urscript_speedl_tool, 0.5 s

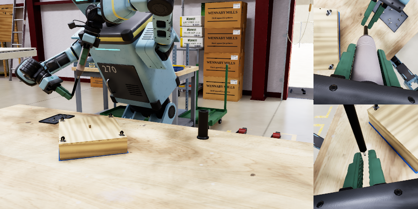R -391 274 1371, 80 59 -11, -13 0 -99, 11. L -319 119 1363, -35 94 4, -11 -8 99, 34. Base. Camera 1168, 0 22 97, 100 1 0

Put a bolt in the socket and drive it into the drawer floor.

speedl(in_tool([-0.088, -0.043, -0.066, 0.00, 0.00, 0.00]), a=5) # right
rq_move(231) # right
speedl(in_tool([0.000, 0.000, 0.000, 0.00, 0.00, 0.00]), a=5) # left
rq_move(254) # left
set_base([0.000, 0.000, 0.000])
